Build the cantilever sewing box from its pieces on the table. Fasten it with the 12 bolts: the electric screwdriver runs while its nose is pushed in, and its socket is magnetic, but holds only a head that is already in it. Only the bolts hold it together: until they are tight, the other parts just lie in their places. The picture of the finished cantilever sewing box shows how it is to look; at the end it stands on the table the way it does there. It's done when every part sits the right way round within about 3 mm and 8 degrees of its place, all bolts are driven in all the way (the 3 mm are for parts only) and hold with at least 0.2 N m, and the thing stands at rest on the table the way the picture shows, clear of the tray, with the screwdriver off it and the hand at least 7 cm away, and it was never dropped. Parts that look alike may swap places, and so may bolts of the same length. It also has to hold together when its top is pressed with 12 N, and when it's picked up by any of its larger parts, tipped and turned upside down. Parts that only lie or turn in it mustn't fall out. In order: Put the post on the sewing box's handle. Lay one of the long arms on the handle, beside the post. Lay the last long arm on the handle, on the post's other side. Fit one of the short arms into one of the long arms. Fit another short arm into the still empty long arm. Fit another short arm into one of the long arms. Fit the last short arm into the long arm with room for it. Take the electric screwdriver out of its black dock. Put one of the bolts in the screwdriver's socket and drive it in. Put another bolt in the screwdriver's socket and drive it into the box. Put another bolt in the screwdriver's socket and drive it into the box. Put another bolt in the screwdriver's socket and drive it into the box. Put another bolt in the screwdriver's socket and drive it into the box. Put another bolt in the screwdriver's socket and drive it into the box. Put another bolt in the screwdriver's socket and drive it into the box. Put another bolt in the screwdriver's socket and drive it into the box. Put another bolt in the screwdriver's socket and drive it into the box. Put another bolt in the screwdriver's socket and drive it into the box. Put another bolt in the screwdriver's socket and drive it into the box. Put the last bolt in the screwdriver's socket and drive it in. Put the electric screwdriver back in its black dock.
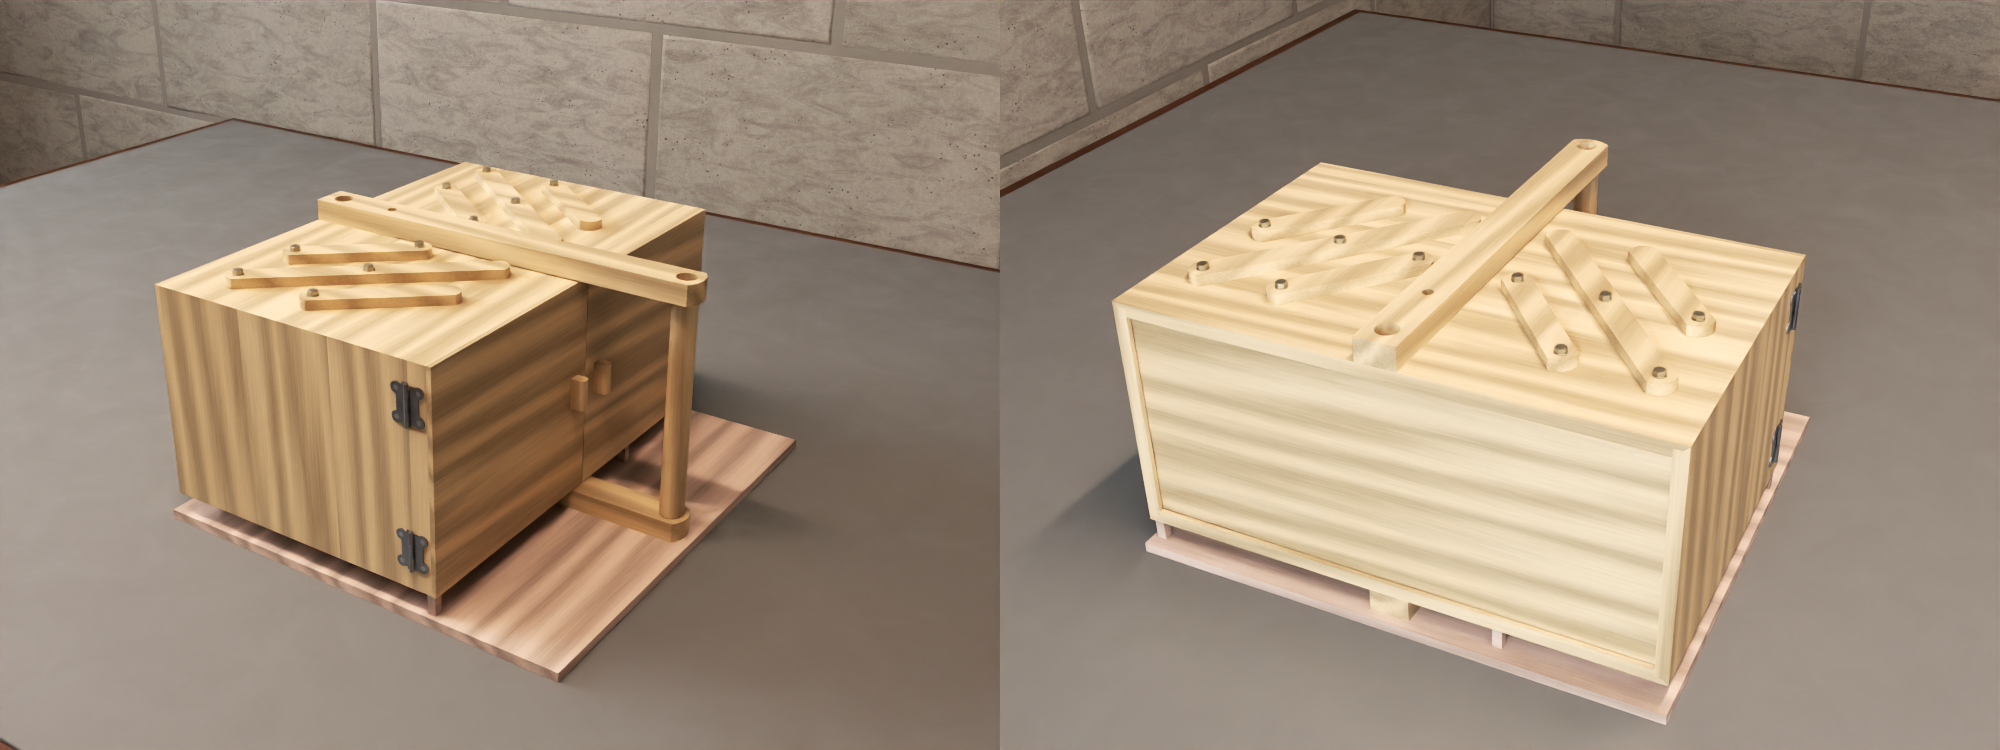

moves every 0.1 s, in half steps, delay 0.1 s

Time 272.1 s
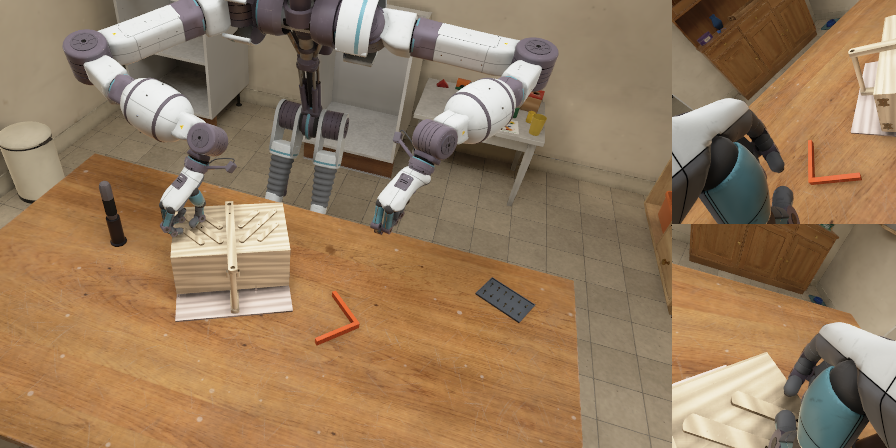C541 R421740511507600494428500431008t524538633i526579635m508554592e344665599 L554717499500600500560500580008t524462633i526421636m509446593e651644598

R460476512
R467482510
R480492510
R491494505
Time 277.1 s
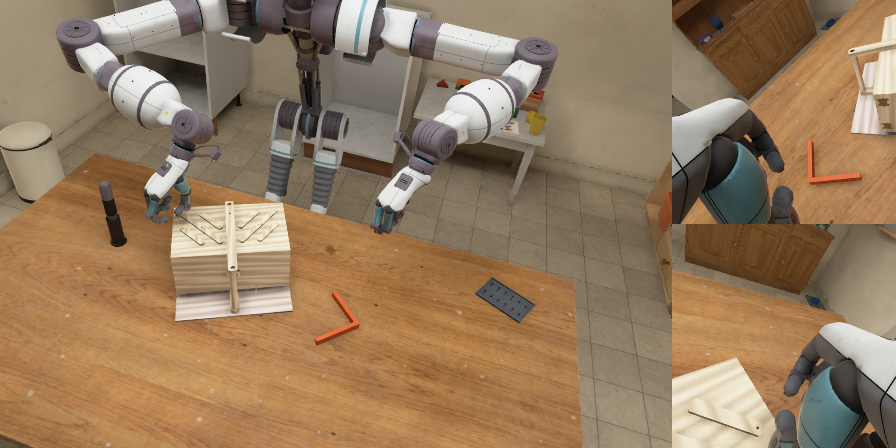C541 R412735515507600494428500431008t524538633i526579636m508554593e338660607 L554717499500600500560500580008t524462633i526421636m509446593e651644597

R491488505 L500498500
R479482513500498500500 L501492502
R461480522e472480540 L507488504t500496500i500504500
R444478534501498502500 L519486509500498500500t500495500i500506500
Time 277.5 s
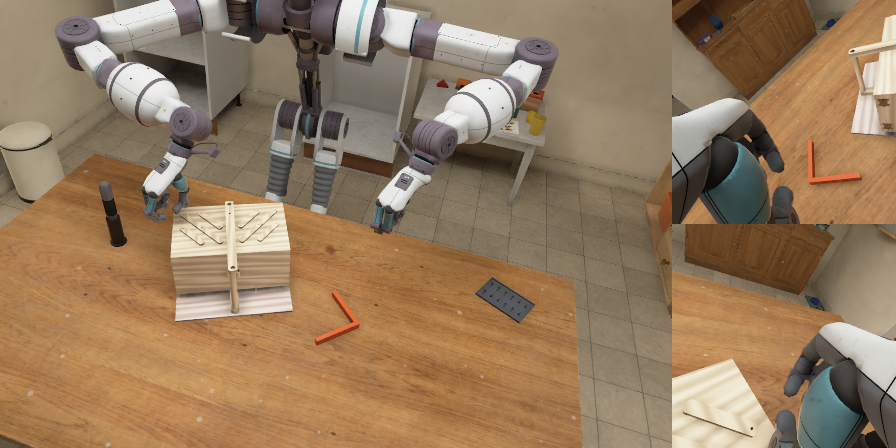C541 R410733516507600494428500430008t524538633i526579636m508554593e336659609 L554717499500600500560500580008t524462633i526421636m509446593e652643598

R429480543502496501500 L537488512500494500500i501506500
R420482547502496501500e456478589 L559488515500492500500t500497500i501506500
R415484551502496501500 L577492520500492500500t500498500
R413484552 L592494522500490500500t500497500e509420564
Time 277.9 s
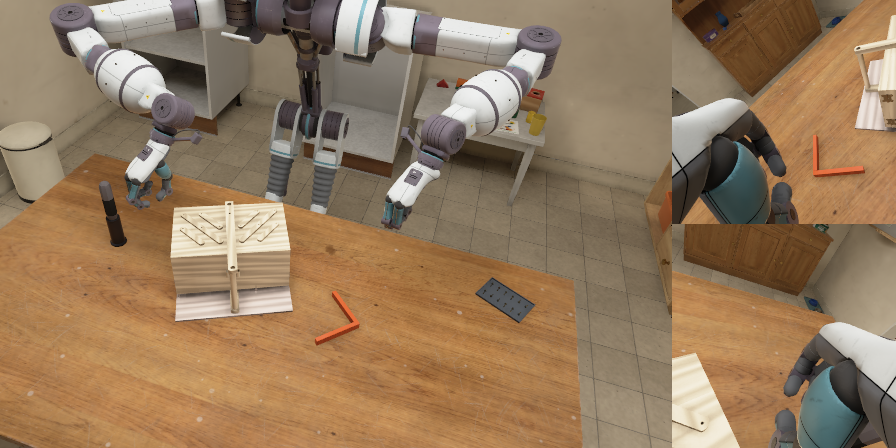C541 R396729524506600495430500429008t524538633i526579636m508554593e328655624 L561714501500600500557500582000t524457634i527427636m509446593e653635603

R411486552502496501500 L600500526500488500500t500501499i500501499
R407486552501496502500 L601500528500488500500t500498498i500503498m500500499
R405488552501496502500e476480606 L601500530502488499500t500498500i500500499m499500500
R406486550502496501500 L602498527501488498500i500499500
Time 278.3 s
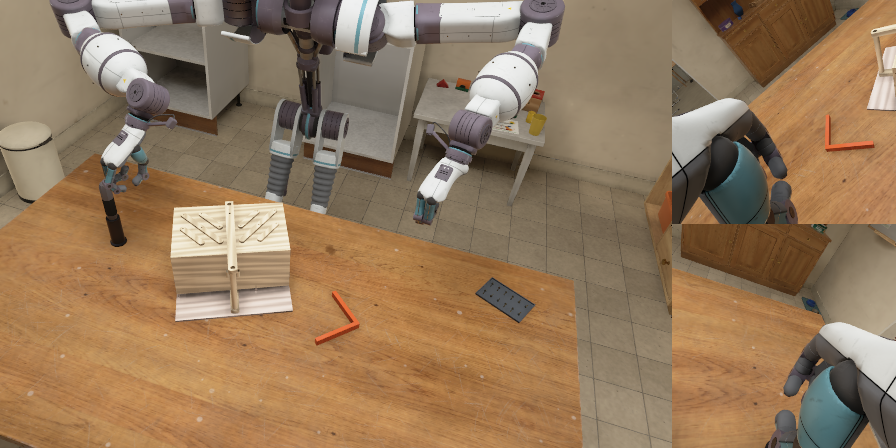C541 R378725534505600496432500427008t524538633i526579636m508554593e321652645 L581713506500600500551500586000t524456633i527431635m509446592e654618617

R410484547502496501500 L601498523499488498500t500499501m500500501
R412482546 L597498523500488500500
R410486548501498504500 L597502524500488500500
R408486549503496503500 L598502526500488500500
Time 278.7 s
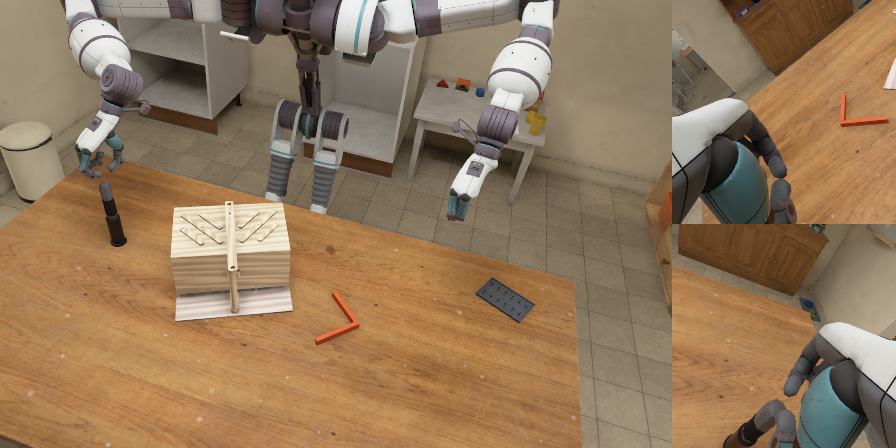C541 R359723544504600497434500425008t524538633i526579636m508554593e318649666 L601713512500600500543500590000t524454633i527430635m509446593e653607628

R408486549502496501500 L598502526502488499500
R409484551501496502500 L599500524502488499500
R411486552501496502500 L592500522499488498500
R411486552501496502500 L582500521499490498500
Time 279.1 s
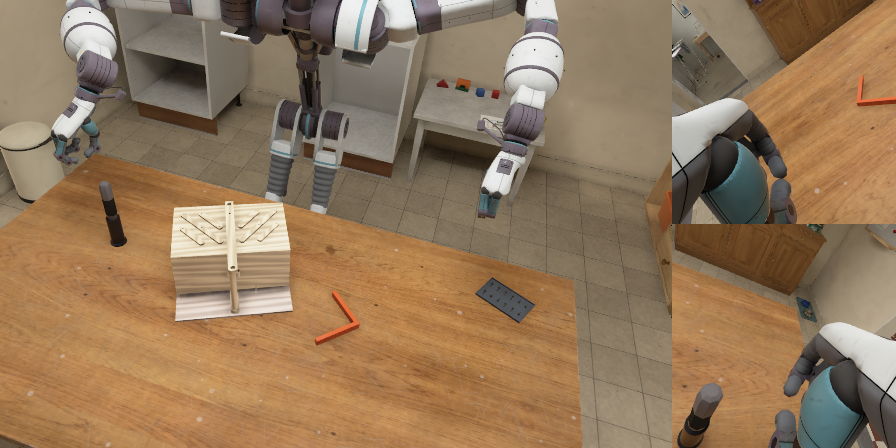C541 R340720555502600498436500423008t524538633i526579636m508554593e319647685 L622713517500600500535500594000t524454633i527430635m509446593e653606638

R411484550502496501500 L562502517501492498500
R411486550 L543502510
R415486545501498502500 L525502505502498499500
R425488542501498502500 L511500501500498500500
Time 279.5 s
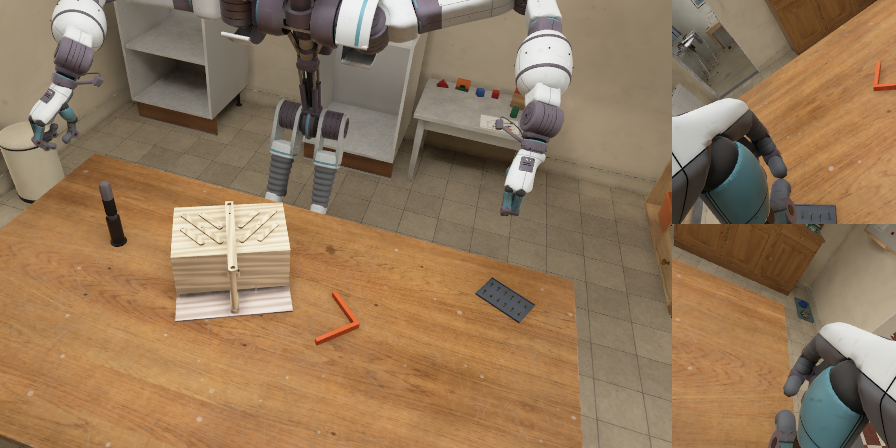C541 R322716565501600499438500421008t524538633i526579636m508554593e322645701 L635713521500600500530500595000t524454633i527430635m509446593e653607645

R442490535501498502500
R459494523501498502500
R476496511
hold
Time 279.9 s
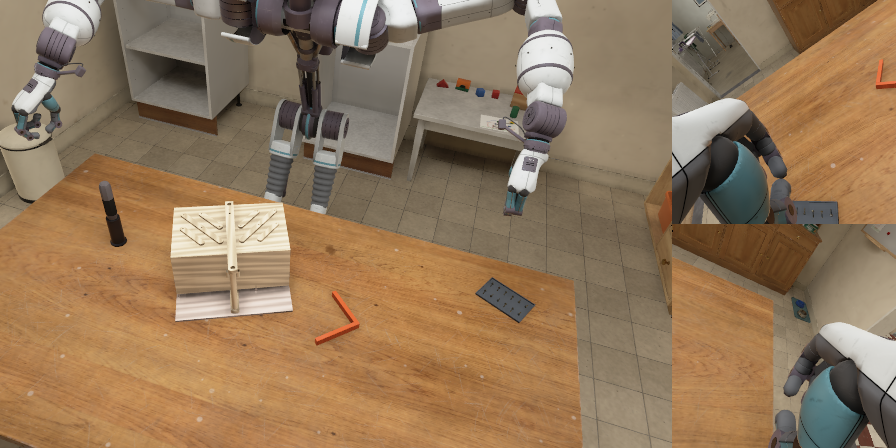C541 R309714573500600500440500420008t524538633i526579636m508554593e324644709 L637713521500600500529500596000t524454633i527430635m509446593e653607645

R498500501
hold
hold
hold
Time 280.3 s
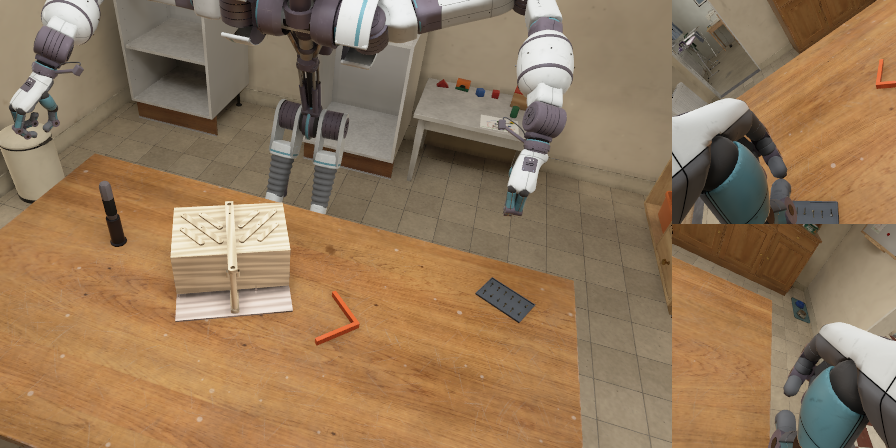C541 R308714573500600500440500420008t524538633i526579636m508554593e324644709 L637713521500600500529500596000t524454633i527430635m509446593e653607645

B500503500
B500509500
B500516500
B500522500
B500528500
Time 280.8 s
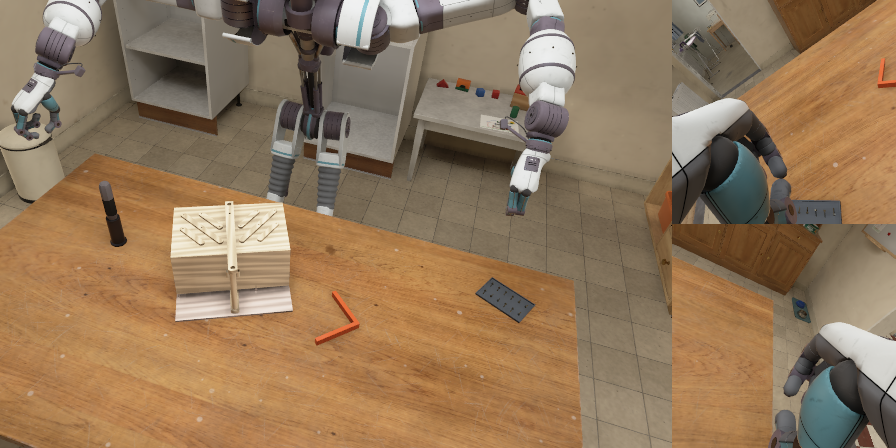C541 R310715572500600500440500420008t524538633i526579636m508554593e328644708 L639713520501600500529500596000t524454633i527430635m509446593e656607644

B500532500
B500535500
B501536500
B501536500
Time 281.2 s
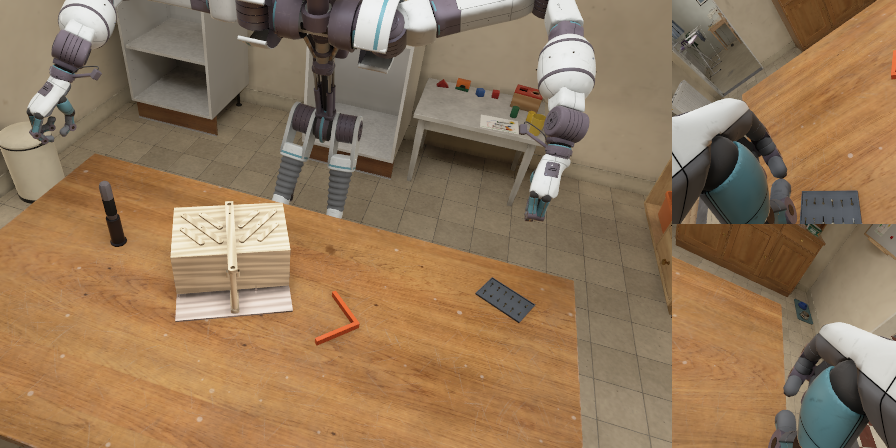C541 R323714569500600500440500420008t524538633i526579636m508554593e340644705 L652713516500600500529500596000t524454633i527430635m509446593e668607640

B500534500
B500532500
B500528500
B500523500
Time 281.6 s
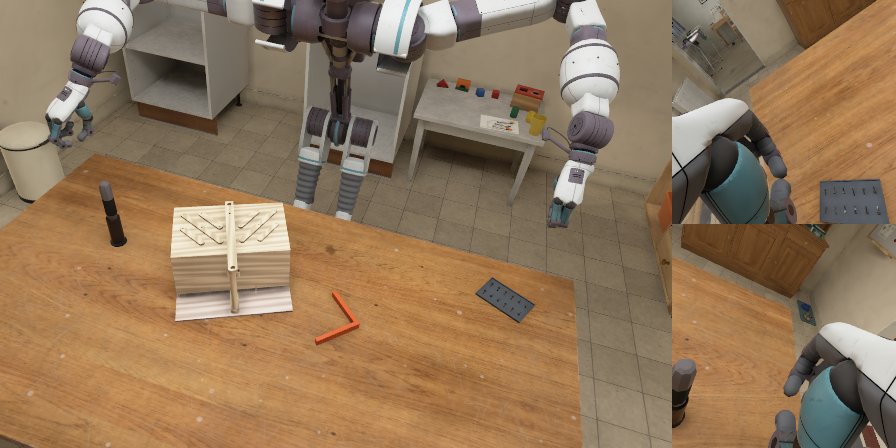C541 R337714564500600500440500420008t524538633i526579636m508554593e353644700 L666714511500600500529500596000t524454633i527430635m509446593e682607636

B500516500
B500510500
hold
hold
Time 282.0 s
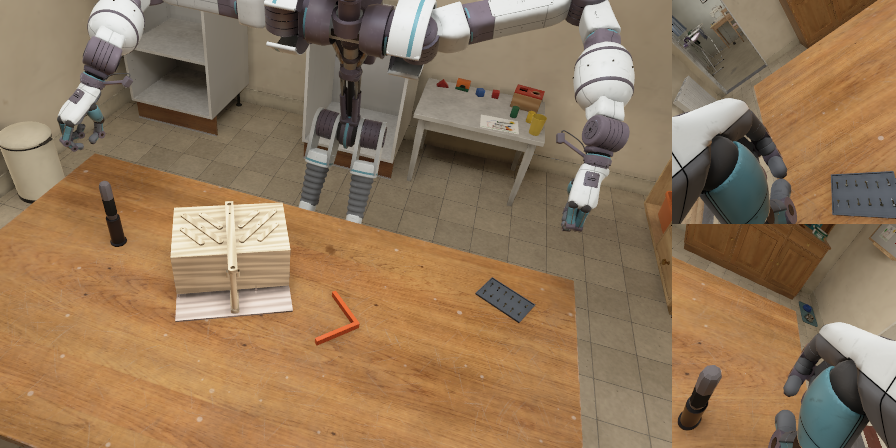C541 R344714562500600500440499420008t524538633i526579636m508554593e360644698 L673714509500600500529500596000t524454633i527430635m509446593e689607634

hold
hold
hold
hold
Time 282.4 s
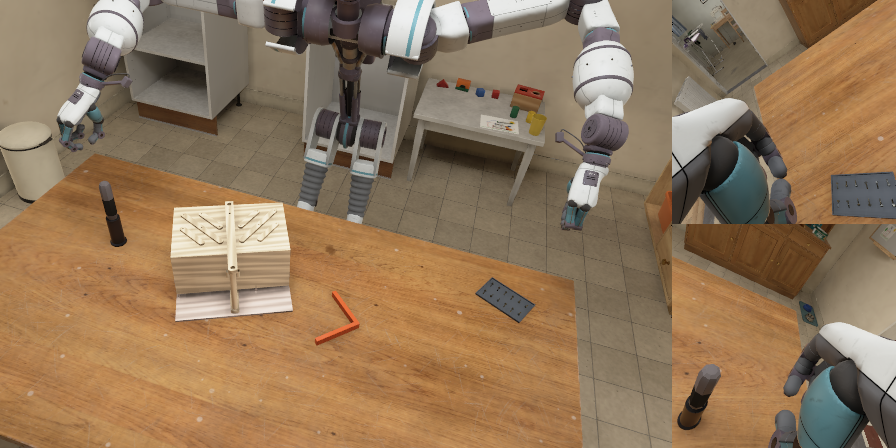C541 R344714562500600500440500420008t524538633i526579636m508554593e360644698 L672713510500600500529500596000t524454633i527430635m509446593e689607634

hold
hold
hold
hold
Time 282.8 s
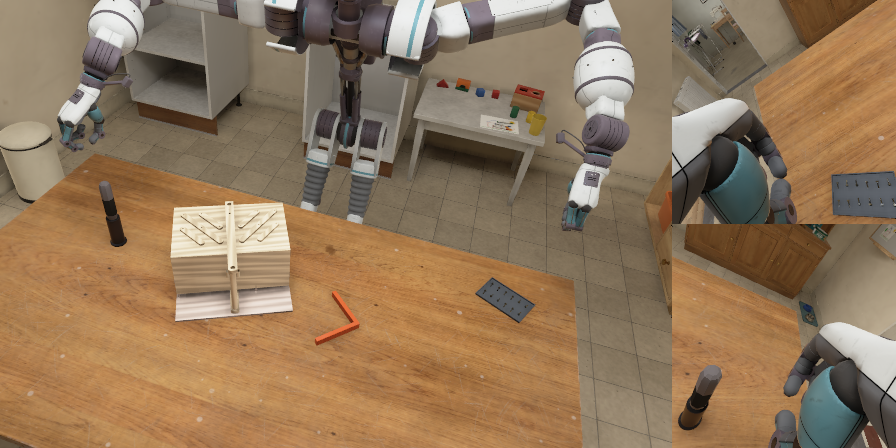C541 R344714562500600500440500420008t524538633i526579636m508554593e360644698 L673714509500600500529500596000t524454633i527430635m509446593e689607634

hold
hold
R500498500
R500494500
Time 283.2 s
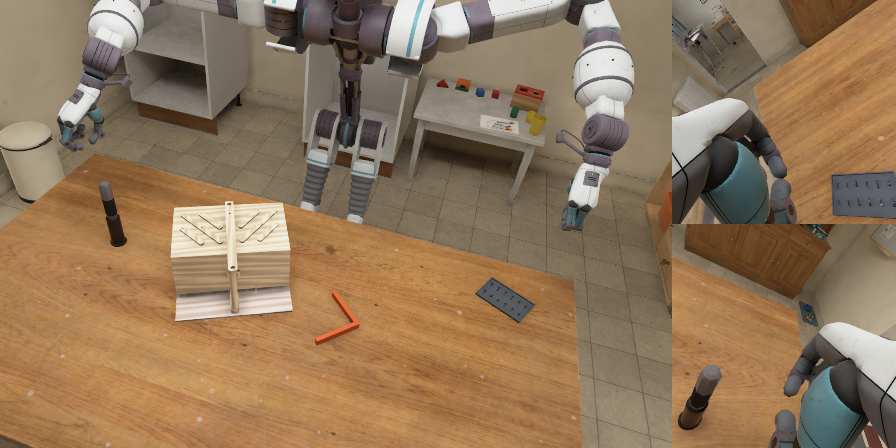C541 R344714562500600500440500420008t524538633i526579636m508554593e360644698 L673713509500600500529500596000t524454633i527430635m509446593e689607634

R500498500
R500510500
R498532501
R498554501
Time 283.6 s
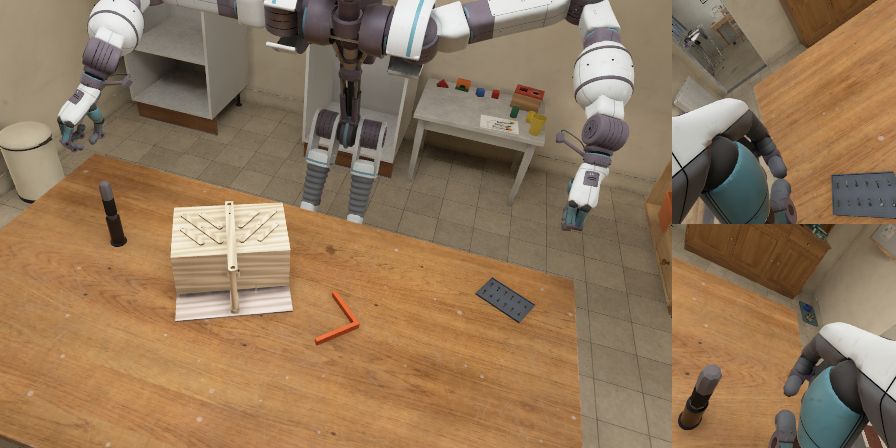C541 R344715562500600500440500420008t524538633i526579636m508554593e360644698 L673713509500600500529500596000t524454633i527430635m509446593e689607634

R498568501
R500570500
R500558500
R500542500500500500500
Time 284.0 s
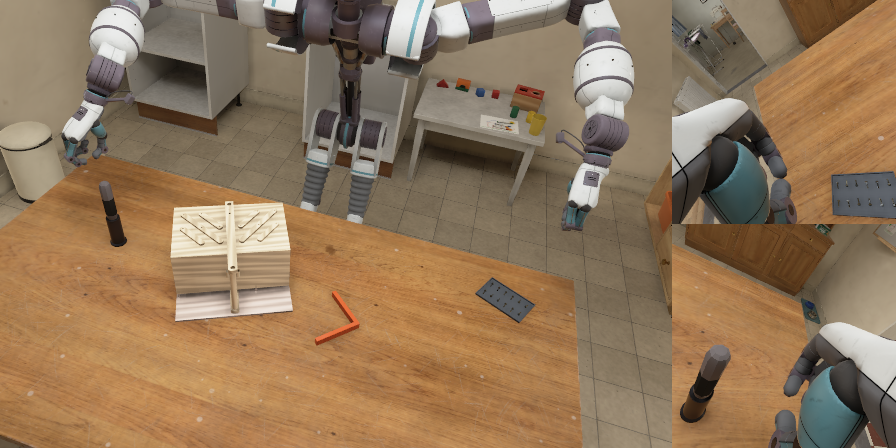C541 R344728562500600500440500420008t524538633i526579636m508554593e360644696 L673713509500600500529500596000t524454633i527430635m509446593e689607634

R501524502
hold
hold
hold
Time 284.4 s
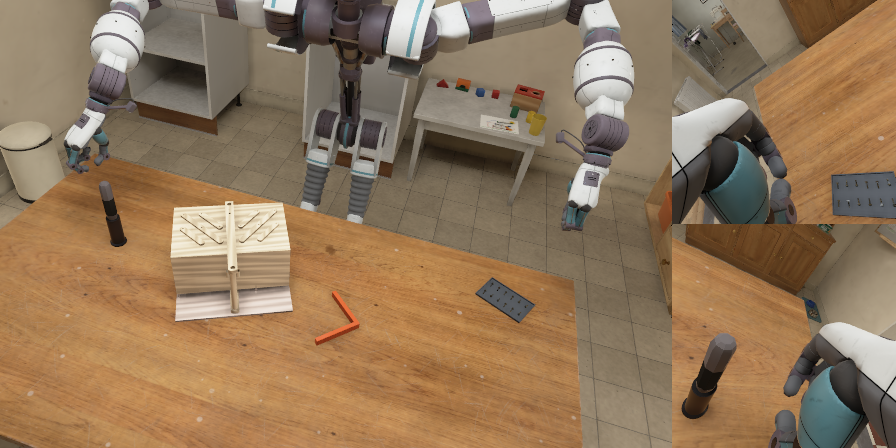C541 R344733562500600500440500420008t524538633i526579636m508554593e359645694 L673713509500600500529500596000t524454633i527430635m509446593e689607634

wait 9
Rt508503502i500502500m500501502
Rt530515503i501507498m499503510
Rt552535495i504511497m498520530
Rt554554479i505517496m498540539
Rt532564463i504510496m499546532
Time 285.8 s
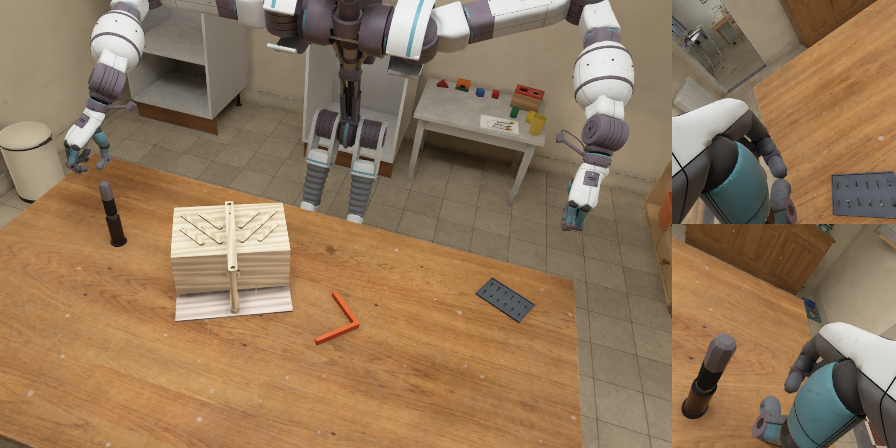C541 R344733562500600500440500420000t553551637i528585634m508558605e359645694 L673713509500600500529500596000t524454633i527430635m509446593e689607634

Rt508549467i503509497m500530512
Rt496527481i502505499m501515504
Rt495509495m500505501
Rt497503499i501502500
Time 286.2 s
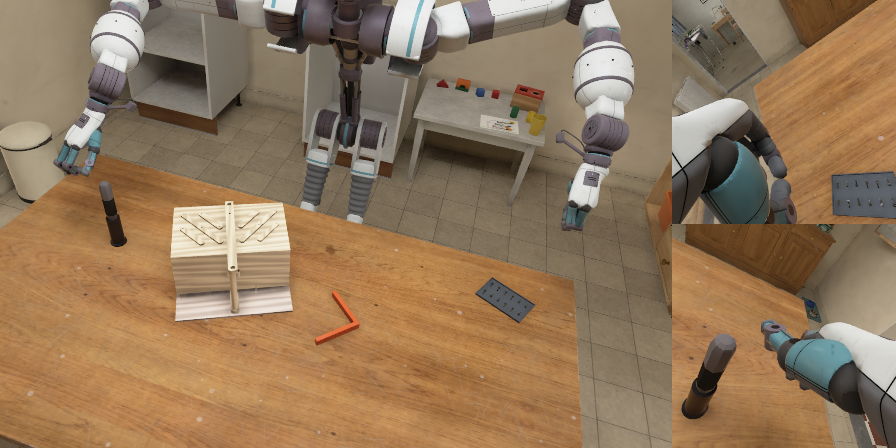C541 R344733562500600500440500420000t586615599i532599630m507602635e359645694 L673713509500600500529500596000t524454633i527430635m509446593e689607634

hold
hold
R501500498
R507498489499498498500
R517494480499496496500
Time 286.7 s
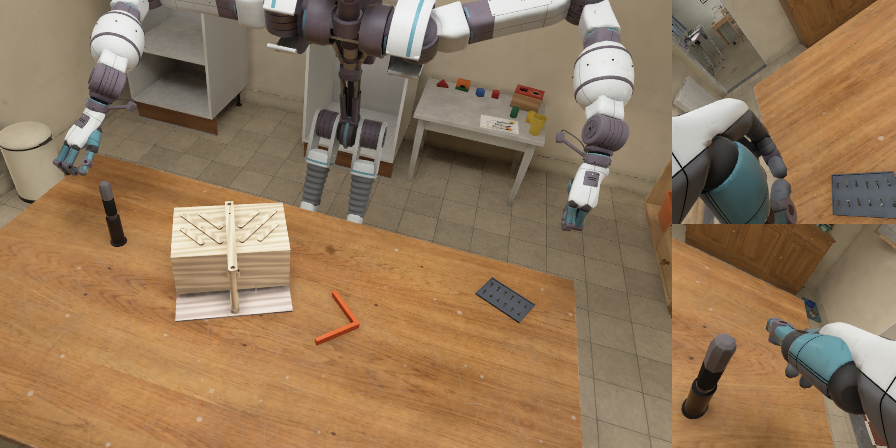C541 R344733562500600500440500420000t584618599i533600630m506604637e359645694 L673713509500600500529500596000t524454633i527430635m509446593e689607634

R531492463498492494500
R543490449498490492500
R555486435496488489500
R563484426494486487500
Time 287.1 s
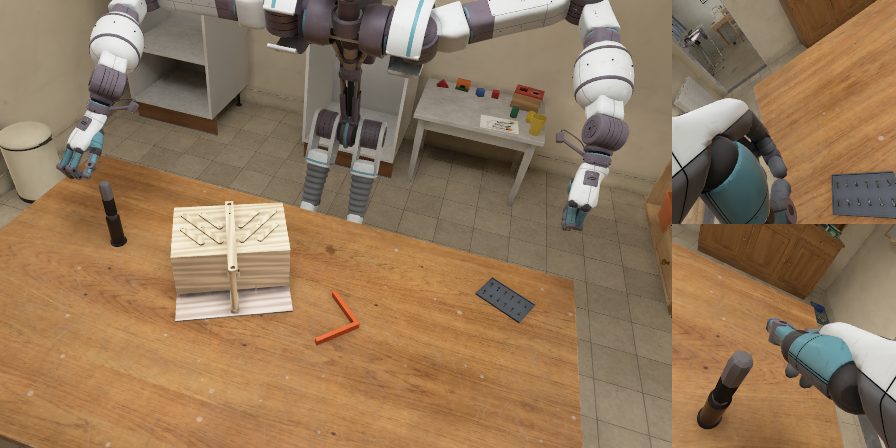C541 R350731555504600499444501417000t584618599i533600630m506604637e358646689 L673713510500600500529500596000t524454633i527430635m509446593e689607634

R569484424493484485500
R572486428493486483500
R574484429493486483500
R576486433492486481500e493504442
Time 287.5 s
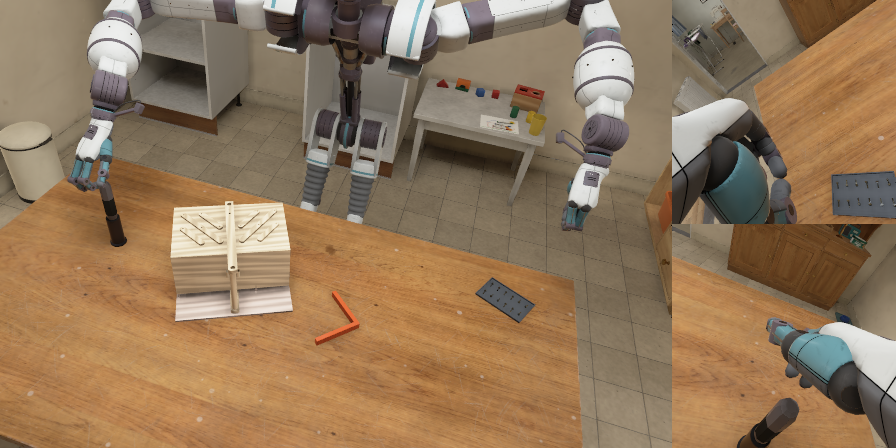C541 R364728540514599496453503412000t584618598i533600630m506604637e356648678 L673713509500600500529500596000t524454633i527430635m509446593e689607634

R577484439492486480500
R578482441491488478500
R581484444492488475500
R580484446489488472500
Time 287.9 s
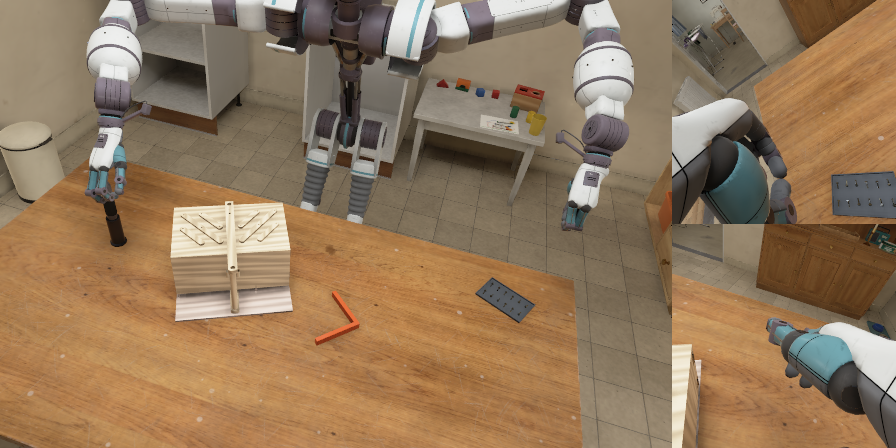C541 R381724527528596493462504408000t584618598i533600630m506604637e354649667 L673713509500600500529500596000t524454633i527430635m509446593e689607634

R578482449488488468500
R578480453487490464500
R575474458484492461500
R569468466482496455500e501512483
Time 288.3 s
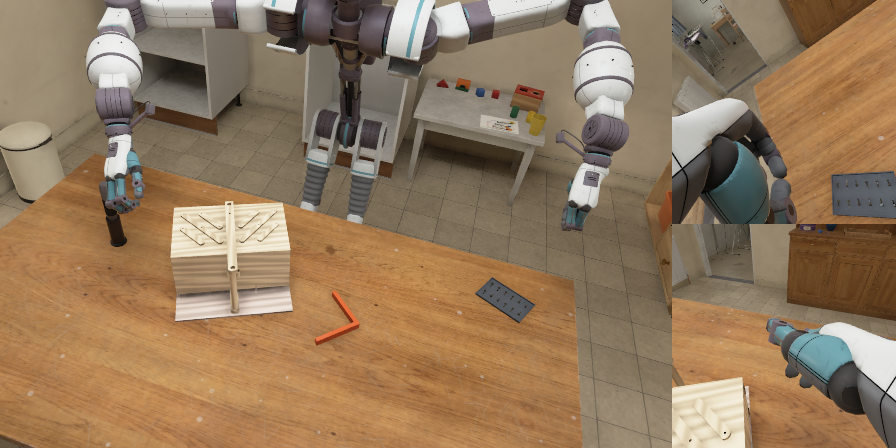C541 R398720516549587490471505404000t584618599i533600630m506604637e354652657 L673713509500600500529500596000t524454633i527430635m509446593e689607634

R553468475481498451500
R531470484481502451500
R506478498480506456500
R488484510483510459500
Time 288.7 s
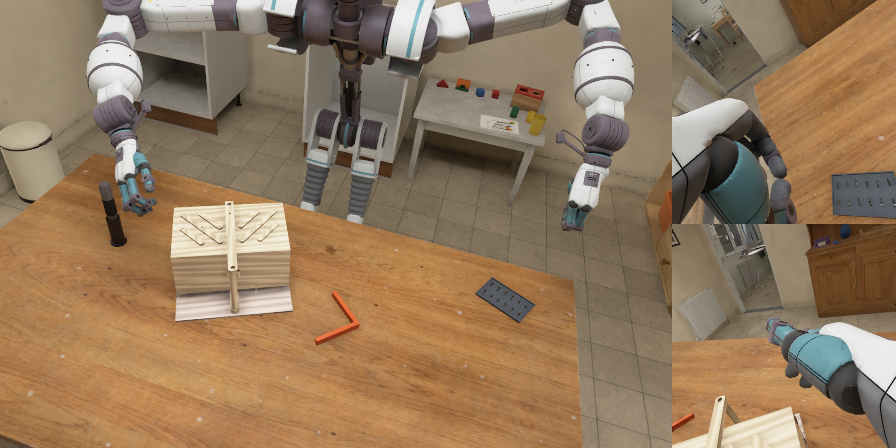C541 R411713510573566481474501403000t583618599i533600630m506604637e355656655 L673714509500600500529500596000t524454633i527430635m509446593e689607634

R479490515484510463500
R479494513490508474500e505524530
R483498512493506483500
R484496509495506489500
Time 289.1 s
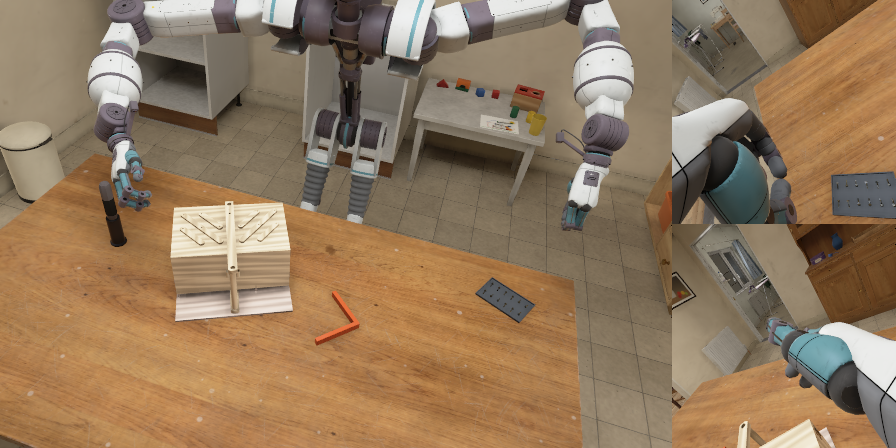C541 R408710511585544471469498405000t583618599i533600630m506604637e355663662 L673713510500600500529500596000t524454633i527430635m509446593e689607634

R487506512496504489500
R485500511496504489500
R483502512497504490500
R484502509495504491500
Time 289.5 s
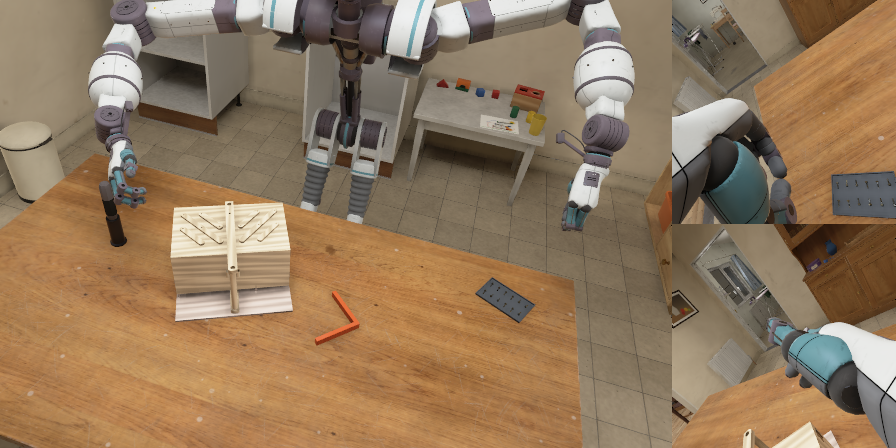C541 R406709513587537467465498406000t583618599i533600630m506604637e356665666 L673714509500600500529500596000t524454633i527430635m509446593e689607634

R488500508495504491500
R486502510496506489500
R481502514496506489500
R477504520495506491500
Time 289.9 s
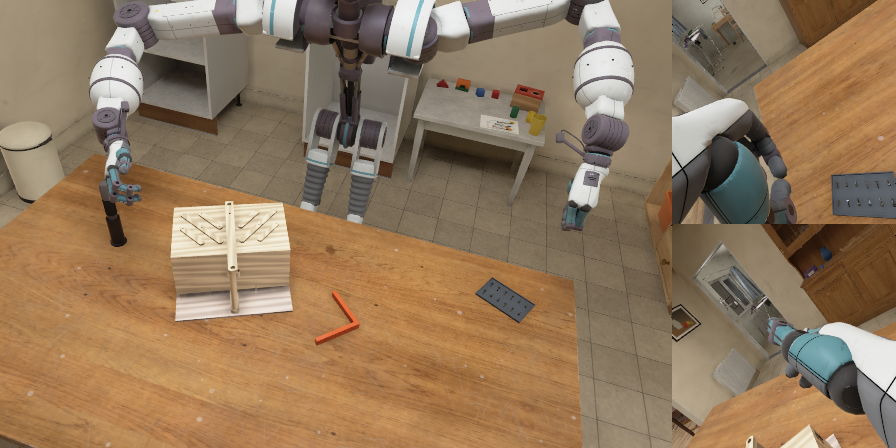C541 R402708515588530463462497408000t583618599i533600630m506604637e357669669 L673713509500600500529500596000t524454633i527430635m509446593e689607634

R475502520495506491500
R474504518497506490500
R474504518496506489500
R474504518495508489500
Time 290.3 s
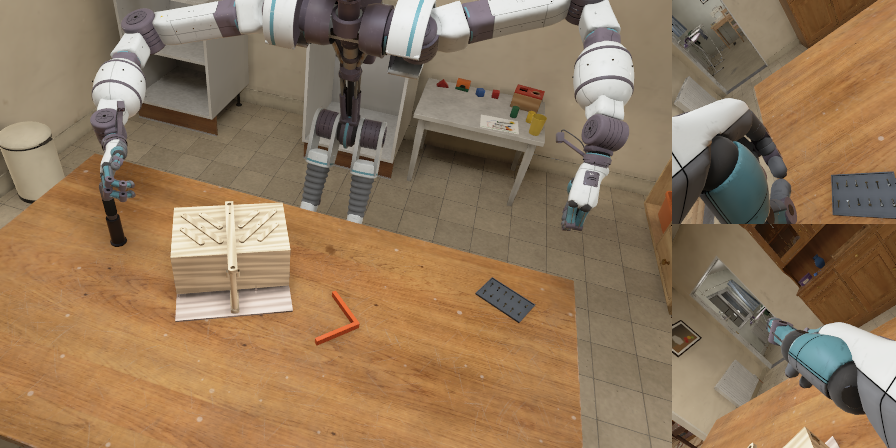C541 R397709519588523458458497409000t583618599i533600630m506604637e360676676 L673713509500600500529500596000t524454633i527430635m509446593e689607634

R474506523495508489500
R467508529495508489500
R461510535494510487500
R458514540494512487500
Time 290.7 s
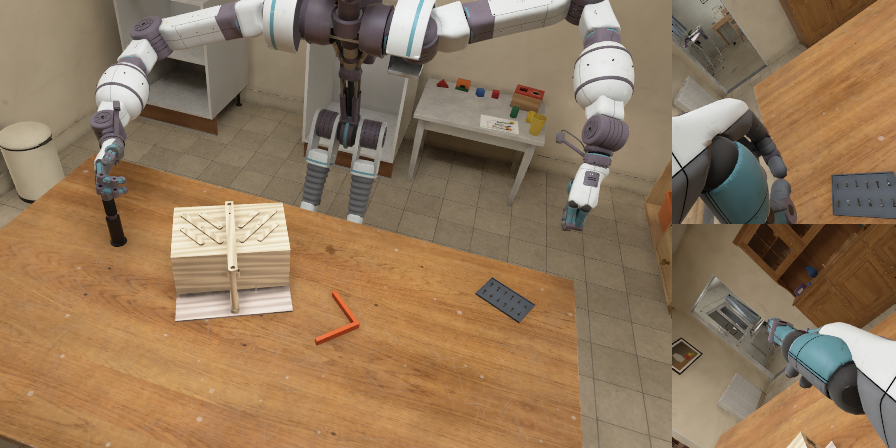C541 R391709523587515453452497412000t583618599i533600630m506604637e364685683 L673713509500600500529500596000t524454633i527430635m509446593e689607634

R453518544493514485500e544568554
R446520550493514485500e556580554
R451528546496514487500e558580545
R462522535495510489500e551566530
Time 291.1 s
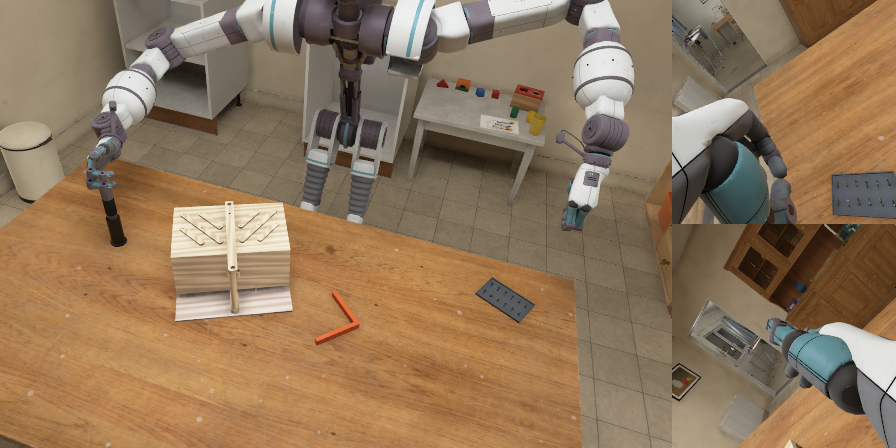C541 R381713532583505444444499417000t583618599i533600630m506604637e372698694 L673714509500600500529500596000t524454633i527430635m509446593e689607634

R481524520e538550514
R492514507499502496500
Re512518498
R500506500500500500500
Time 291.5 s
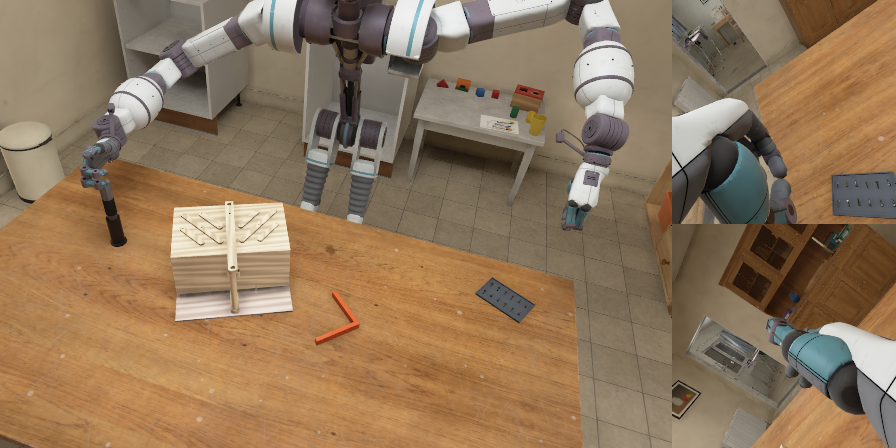C541 R376716537580500440440500420000t583618599i533600630m506604637e380708699 L673713509500600500529500596000t524454633i527430635m509446593e689607634

R500500500
hold
hold
R502502499
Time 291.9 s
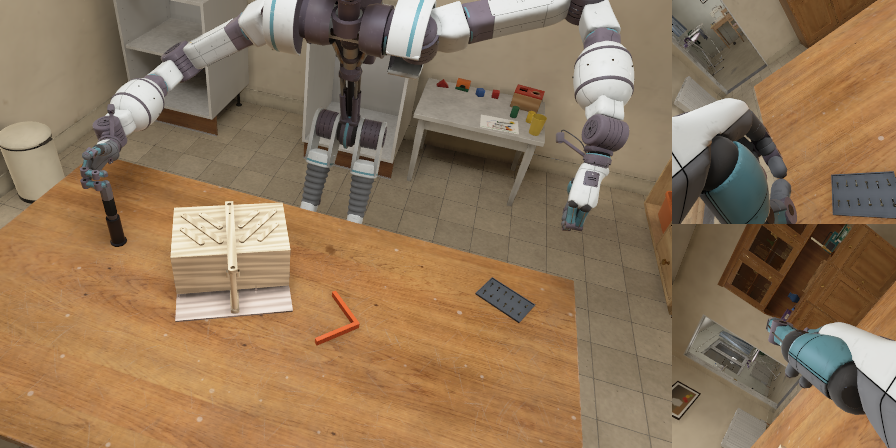C541 R376717537580500440440500420000t583618599i533600630m506604637e381709698 L673713509500600500529500596000t524454633i527430635m509446593e689607634

R501508498
R501520498e513522496
R500536500e527540492
R500548500e538556488
